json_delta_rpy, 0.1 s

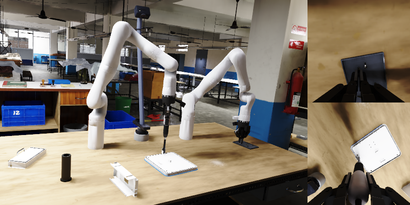R 309 -4 214, 0 1 -100, 87 -50 -1, 34. L 271 655 28, 0 0 -100, 9 100 0, 3. Camera 1456 -725 551, -86 47 -18, 47 88 8

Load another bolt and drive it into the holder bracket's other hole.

{"right": {"grip": 0.00}, "left": {"grip": 0.04}}
